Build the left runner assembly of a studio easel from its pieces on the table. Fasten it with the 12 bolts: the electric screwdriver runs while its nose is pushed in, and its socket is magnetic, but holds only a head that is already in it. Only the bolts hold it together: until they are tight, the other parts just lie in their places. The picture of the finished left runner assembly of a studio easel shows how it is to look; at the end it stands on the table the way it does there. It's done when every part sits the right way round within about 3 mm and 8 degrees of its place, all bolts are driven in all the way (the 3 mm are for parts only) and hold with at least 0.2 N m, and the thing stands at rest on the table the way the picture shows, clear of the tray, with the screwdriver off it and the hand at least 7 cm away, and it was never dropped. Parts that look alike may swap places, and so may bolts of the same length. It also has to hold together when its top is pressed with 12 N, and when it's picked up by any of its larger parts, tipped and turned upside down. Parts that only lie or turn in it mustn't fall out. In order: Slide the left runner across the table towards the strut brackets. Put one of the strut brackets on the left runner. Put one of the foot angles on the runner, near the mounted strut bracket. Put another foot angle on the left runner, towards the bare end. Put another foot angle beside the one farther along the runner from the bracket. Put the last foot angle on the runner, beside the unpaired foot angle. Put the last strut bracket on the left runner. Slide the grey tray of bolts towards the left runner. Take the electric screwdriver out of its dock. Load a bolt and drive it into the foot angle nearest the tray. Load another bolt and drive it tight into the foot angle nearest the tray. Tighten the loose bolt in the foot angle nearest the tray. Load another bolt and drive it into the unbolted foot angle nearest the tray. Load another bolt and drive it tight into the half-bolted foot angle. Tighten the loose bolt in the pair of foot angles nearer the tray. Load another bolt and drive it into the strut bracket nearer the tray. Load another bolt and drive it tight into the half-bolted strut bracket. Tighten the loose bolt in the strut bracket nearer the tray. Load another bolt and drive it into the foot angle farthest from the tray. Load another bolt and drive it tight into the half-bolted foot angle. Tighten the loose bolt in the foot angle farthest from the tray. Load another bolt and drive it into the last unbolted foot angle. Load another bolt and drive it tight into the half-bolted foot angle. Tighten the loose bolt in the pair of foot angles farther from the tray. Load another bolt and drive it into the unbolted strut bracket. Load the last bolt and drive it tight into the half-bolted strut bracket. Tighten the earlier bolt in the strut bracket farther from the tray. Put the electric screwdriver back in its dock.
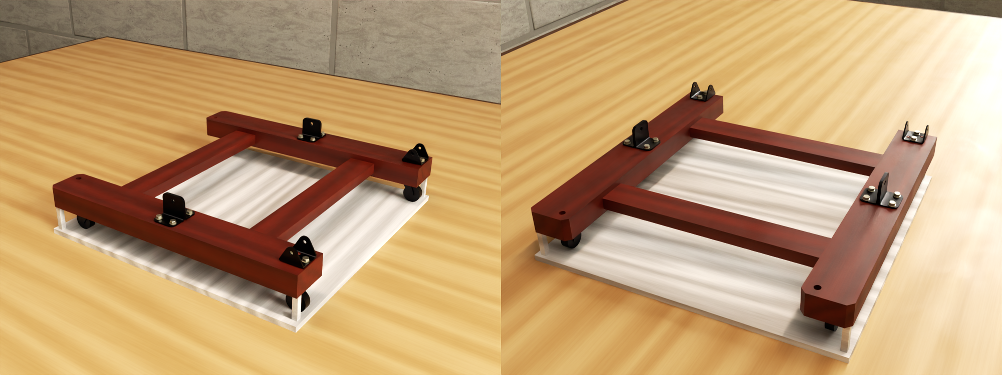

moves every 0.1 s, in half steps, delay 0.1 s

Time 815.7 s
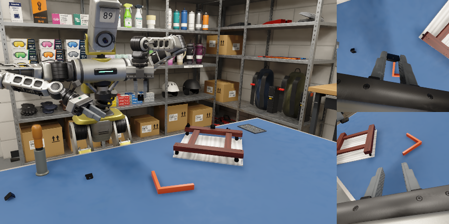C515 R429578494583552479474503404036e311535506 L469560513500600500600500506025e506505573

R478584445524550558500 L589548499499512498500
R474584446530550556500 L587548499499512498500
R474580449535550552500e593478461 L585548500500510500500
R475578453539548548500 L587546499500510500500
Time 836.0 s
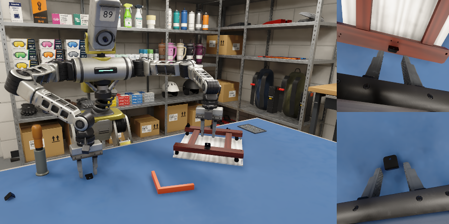C515 R418628472500600500414500449043e356540487 L540601511499600498597500474037e522534581

R500500500500500500497
hold
R500500500500500500497
hold
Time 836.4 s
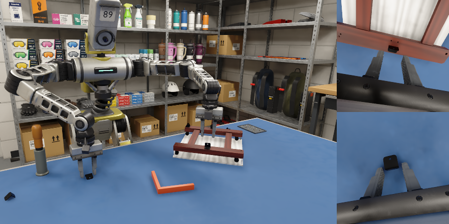C515 R418628472500600500414500449037e356540487 L540601511499600498597500474037e522534581

R500500500500500500497
hold
R500500500500500500497
hold
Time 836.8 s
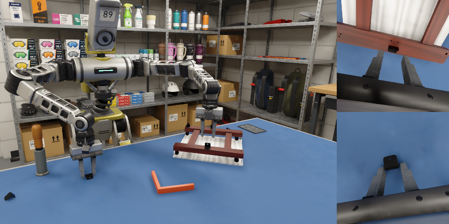C515 R418628472500600500414500449031e356540487 L540601511499600498597500474037e522534581

R500500500500500500497
hold
R500500500500500500497
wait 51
R500494500 L492494499500502500500
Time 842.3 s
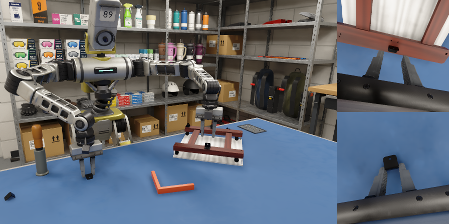C515 R418628472500600500414500449025e356540487 L540601511499600498597500474037e522534581

R500484500 L480484499496508501500
R501464502499496498500 L462468499493516504500e510476523
R507446505495494494500 L443456499488522505500
R515430514484484485500 L428444497487528506500
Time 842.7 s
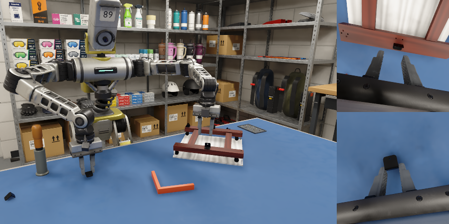C515 R418624472501600499415500448025e354538487 L535597511498600495595500468037e523531583

R521422524472472477500e454454508 L421436497484532509505
R530418535463462466500 L415434500484532509500
R539416545458454455500 L413436501485532510500
R545414551458450446500 L413438501486534512497
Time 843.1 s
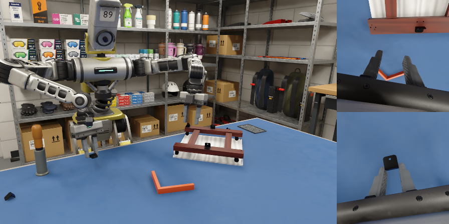C515 R423607477520596481427502432025e344529489 L518584510491598485585500447042e526526591

R546410556463448442500 L415436503485534513500e501482513
R547406560467448438500 L415438506486534515500
R547404563472448434500e430526532 L413438507489532515500
R544404568481448432500 L413434504489532515500
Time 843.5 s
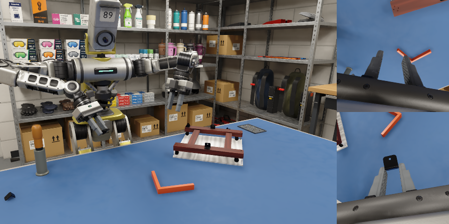C515 R433587490567569473460503408025e327531495 L499570511477595478568500427039e526523594

R540402574488448431500 L413432501489534515500
R534408569494452436500e472564519 L413436501490534516505
R526418557500456442500 L413438501492534518500e486488472
R519438540502466453500 L413438504495532518500
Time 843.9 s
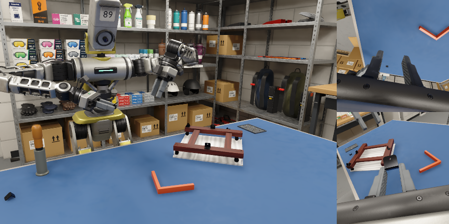C515 R442565506597525499499502400025e318541501 L479555512461589479547500412040e524520591

R510460526501478467500 L414438508495532518497
R506482513501490483500e506516498 L419456507495528515500
L428472502495522512500
R502498499 L441496499498516510500
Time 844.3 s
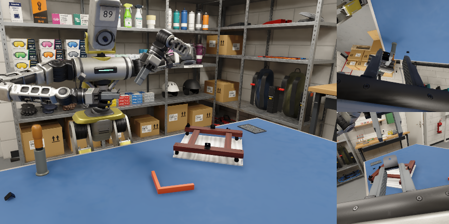C515 R445555512599500517517500401025e319548501 L461542514446583486525501403041e520517584

L455516497498508507500
L470520497
L485516498e496500495
L493510498500500500500
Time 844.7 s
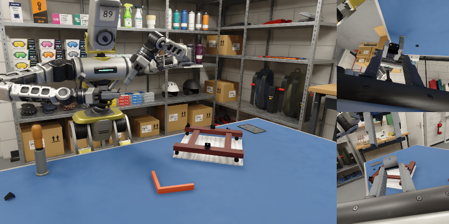C515 R445555512599500517517500401025e319548501 L450544514441580489518500402041e518519579

hold
hold
L500502500
hold
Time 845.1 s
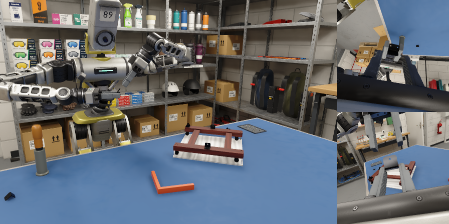C515 R445555512599500517517500401025e319548501 L449545513440580489518500402041e518519579

L500500500
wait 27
L497502500
L495506497500502497500
L489512496
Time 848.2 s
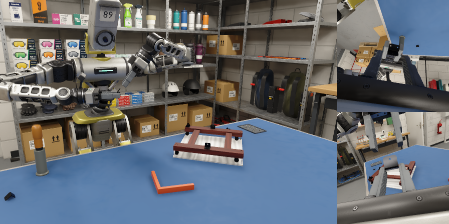C515 R445555512599500517517500401025e319548501 L449545513441580490517500402041e518519579

L483518496500500497500
L482520495
L483520493
L489516496502500499500
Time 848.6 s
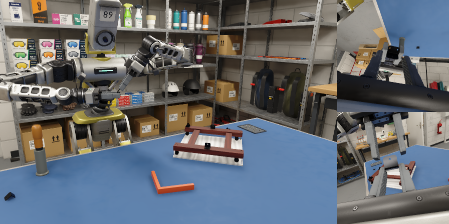C515 R445555512599500517517500401025e319548501 L445549512442581490517500401041e517520576

L493510498
hold
L500502500
L500502500500500500497
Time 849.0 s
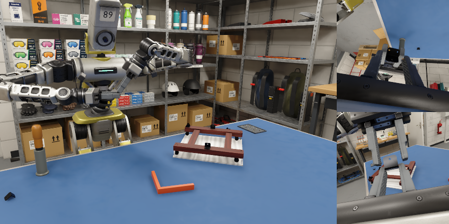C515 R445555512599500517517500401025e319548501 L444551512443581491517500401041e516520575

hold
L500500500500500500497
hold
L500498500500500500497
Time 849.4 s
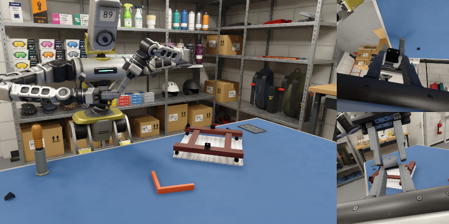C515 R445555512599500517517500401025e319548501 L444551512443581491517500401035e516520575

hold
L500500500500500500497
hold
L500500500500500500497
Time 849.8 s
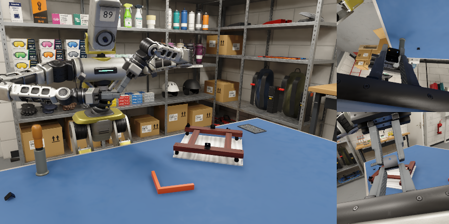C515 R445555512599500517517500401025e319548501 L444551512443581491517500401029e516520575

hold
L500500500500500500497
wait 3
L502500499498500501497
hold
hold
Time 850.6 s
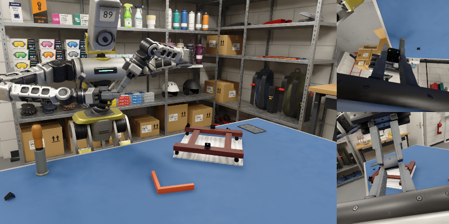C515 R445555512599500517517500401025e319548501 L444551512442581490517500401025e516521575

R498500501
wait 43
R498500501500498500514
hold
hold
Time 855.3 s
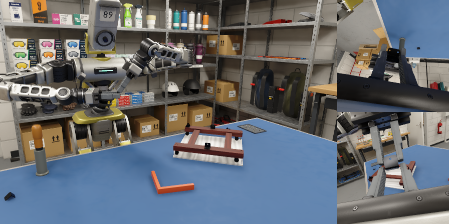C515 R445555512598500518518500402039e319548501 L444551512442581490517500401025e516521575

hold
R496500498 L501496502
R487500498 L504490502
R473500494500502500500 L515486502502498499500
R458500489500504503500 L530486503500496497500
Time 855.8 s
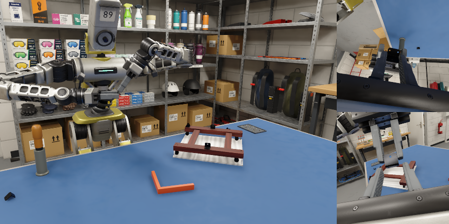C515 R443555512598500518518500402039e317546502 L444550512442581490517500401025e516520576

R452502478499510508500 L544494504500490494500e513488524
R457506466499520517500 L558510503503484492500
R466512455500528524500 L565522502504480489500
R478512453502532527500 L562528501504480489500
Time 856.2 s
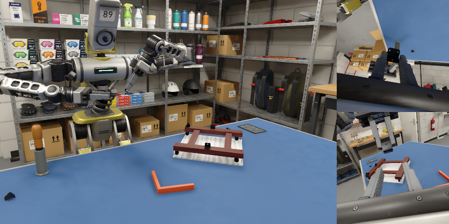C515 R434556507599507509509501400039e308540509 L454549512446583487524500403025e519519580

R487510455502534527500e495470507 L557530501505480490500
R488510452504536529500 L557532501505480490500e511498525
R481516442507542536500e511484491 L571540502505476488500
R472520429511552543504 L588548503507470483500
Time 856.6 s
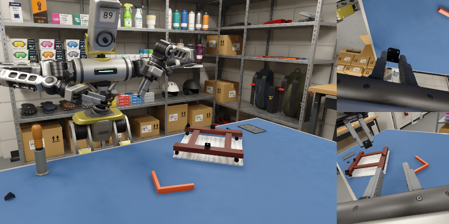C515 R430558497595527484483502402039e306533511 L467556512455588482539501408025e522520587

R464528425519558547500 L595556502510468484500
R460524424524562546500 L595554499511468485500
R455530427528562542497 L594554501511468485500
R451536431533560538500e557456468 L595552502512468487500e505506512
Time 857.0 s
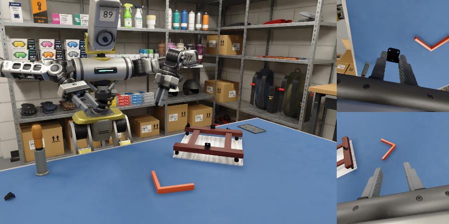C515 R422564481567560456443503418043e313527505 L487568513471593479560501420025e525522592

R446542435537560534500 L592552502512468487500
R443548438542562530500 L591552501512468487500
R440552443544560523500 L592556502514468488500
R440550446546560519500 L593554506515468490500
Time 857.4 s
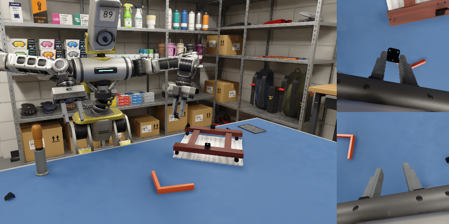C515 R410573467526586456412503453040e324520499 L508579513485597483578501437025e526524594

R439552452546558513500 L592552508516466491500e496510483
R441554456543556507505 L590550506516468491500
R442560458537556503500 L581552504513470491500
R443562456530554501500 L571554502512474492500
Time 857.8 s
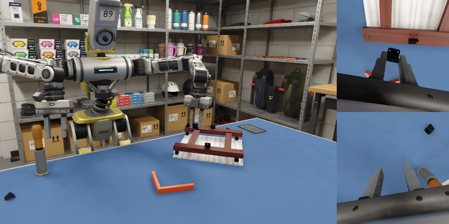C515 R397585456503598483400502497042e330522495 L529591514495600492591501459025e525528589

R446562457520554499497 L552550502509482495500
R445566458510552499500 L531544502507488496500
R443568459503552500500 L516532500503494497500
R440566459500550500500e497522500 L504520499
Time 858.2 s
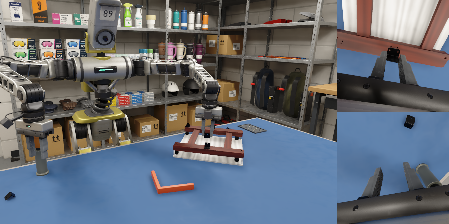C515 R384599446500600500408500538042e331528493 L541602515500600500596500473025e523534583

R442562463499546498500 L499508498e499500498
R448554468499542498500 L500502500
R460540479498530501504
R475524487498518501500
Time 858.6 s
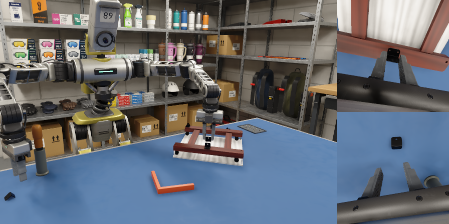C515 R372613438501600500427500569042e331535493 L541605514500600500596500474025e522535582

R488512495500510500497
hold
hold
hold
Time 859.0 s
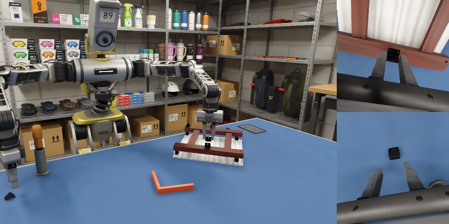C515 R368616437501600500434500575043e331536493 L541605514500600500596500474025e523535582

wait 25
L500502500
L499508498504500499500
L499514498507500499500
L497520500509498498500
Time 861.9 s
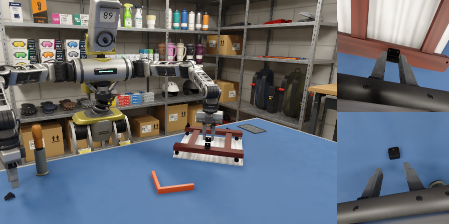C515 R368616437501600500434500575043e331536493 L541606514501600502596500474025e522535582

L497522500506498498500
L500520500504500499500
L500516500
L497510500
